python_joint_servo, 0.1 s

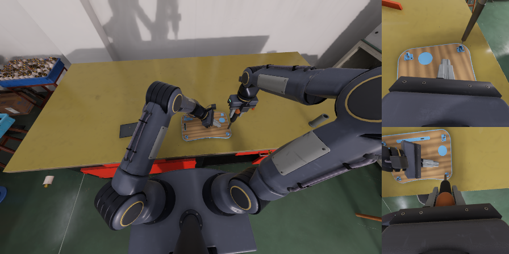R joints -22 12 -26 110 -17 58 6, 396 -262 205, 1 0 -100, 0 -100 0, 34. L joints -36 75 -16 77 71 50 51, 446 -220 31, -20 -74 -64, -97 26 1, 0. Torso joints 480. Base. Camera 40 -8 718, 51 -4 -86, -9 -100 0
right.servo_j([-0.391, 0.210, -0.450, 1.926, -0.302, 1.015, 0.108])
right.gripper.move(0.034)
left.servo_j([-0.630, 1.310, -0.284, 1.350, 1.237, 0.872, 0.890])
left.gripper.move(0.000)
torso.move(0.480)
base.move(0.000, 0.000, 0.000)

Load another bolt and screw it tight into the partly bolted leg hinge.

right.servo_j([-0.366, 0.215, -0.461, 1.947, -0.305, 0.981, 0.084])
right.gripper.move(0.024)
left.servo_j([-0.622, 1.331, -0.277, 1.342, 1.245, 0.861, 0.877])
left.gripper.move(0.004)
